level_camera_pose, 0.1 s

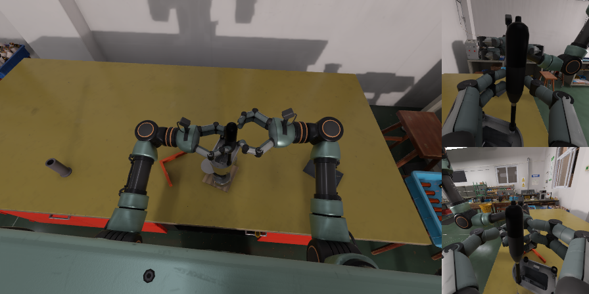R 47 427 320, -100 -1 -1, -1 0 100, 48, tips 0 -33 130, 12 32 131, -12 32 131. L 19 474 319, 99 -2 -13, -13 1 -99, 26, tips 0 21 144, 12 -22 146, -12 -22 146. Base. Camera 799, 0 84 54, 100 0 0
R512607330400499499499500600048t500500500i500500500m500500500 L505618330599498487487501401026t500500500i500500500m500500500 B500500500

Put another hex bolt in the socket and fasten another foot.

R507608329400499499499500600047 L505619330599498487487501401012t500478490i500517494m500518494
